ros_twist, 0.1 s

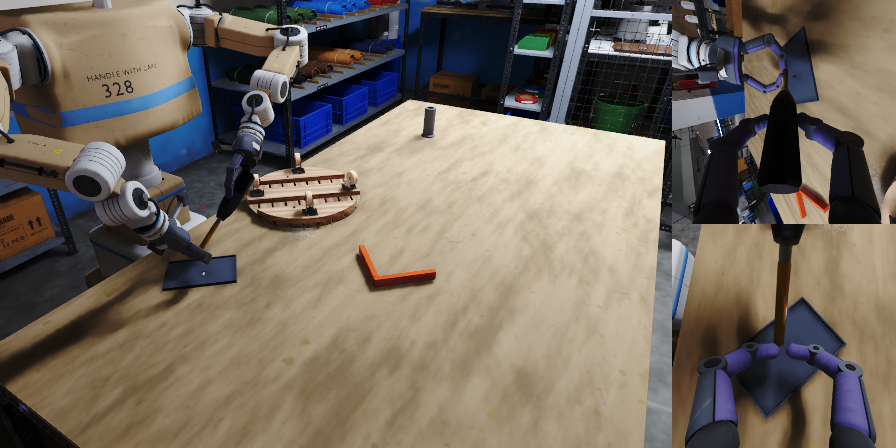R 454 -203 36, 0 58 -82, 100 0 0, 6, tips 0 -13 129, 0 10 130. L 452 -82 126, 27 -77 -58, -24 53 -81, 26, tips 0 20 145, 0 -22 146. Base. Camera 1130 -748 606, -45 73 -51, 85 52 0

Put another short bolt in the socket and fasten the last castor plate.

right_twist: {linear: {x: -0.005, y: -0.004, z: 0.008}, angular: {x: 0.00, y: 0.00, z: 0.00}}
right_gripper: {position: 0.009}
right_thumb: {thumb_x: 0.000, thumb_y: 0.003, thumb_z: 0.010}
right_index: {index_x: 0.000, index_y: 0.000, index_z: 0.000}
left_twist: {linear: {x: 0.000, y: 0.000, z: 0.000}, angular: {x: 0.00, y: 0.00, z: 0.00}}
left_gripper: {position: 0.011}
left_thumb: {thumb_x: 0.000, thumb_y: 0.000, thumb_z: 0.000}
left_index: {index_x: 0.000, index_y: 0.000, index_z: 0.000}
cmd_vel: {linear: {x: 0.000, y: 0.000}, angular: {z: 0.00}}
